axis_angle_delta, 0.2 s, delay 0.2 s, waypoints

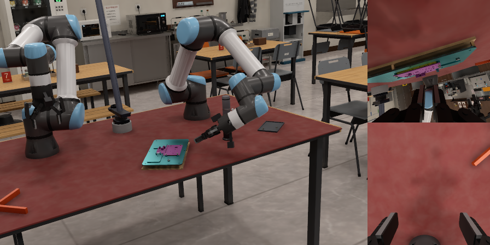R 378 -437 986, 0 -1 -100, 0 -100 1, 81. L 583 114 849, -55 -68 -49, 66 -71 25, 10. Camera 1956 -728 1427, -83 47 -30, 50 86 -6

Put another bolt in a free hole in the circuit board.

right position: 0.0 0.0 -0.1; rotation: 0.28 0.29 -0.92 0.6
left position: 2.9 9.4 0.8; rotation: -0.07 -0.86 -0.50 26.1; gripper: 1.4
